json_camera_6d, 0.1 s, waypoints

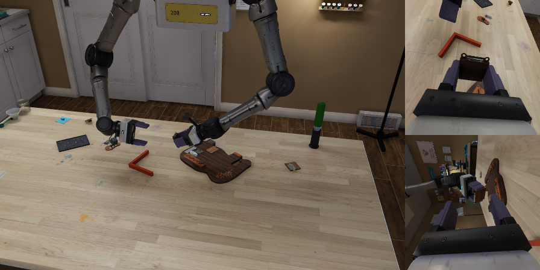R -248 -1 1588, 97 22 -13, -16 92 35, 68. L -99 20 1633, -86 29 43, 25 -49 83, 50. Base. Camera 1780, 0 -85 -53
{"right": {"position": [-0.248, -0.001, 1.588], "rotation": [-0.193, 0.315, -0.929, -0.160, 0.924, 0.346], "gripper": 0.068}, "left": {"position": [-0.099, 0.020, 1.633], "rotation": [-0.449, -0.824, -0.345, 0.254, -0.488, 0.835], "gripper": 0.050}, "base": [0.000, 0.000, 0.000]}

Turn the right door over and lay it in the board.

{"right": {"position": [-0.255, -0.007, 1.587], "rotation": [-0.139, 0.127, -0.982, -0.245, 0.957, 0.158], "gripper": 0.068}, "left": {"position": [-0.080, 0.018, 1.656], "rotation": [-0.564, -0.803, -0.192, 0.311, -0.422, 0.852], "gripper": 0.040}, "base": [0.000, -0.001, 0.000]}
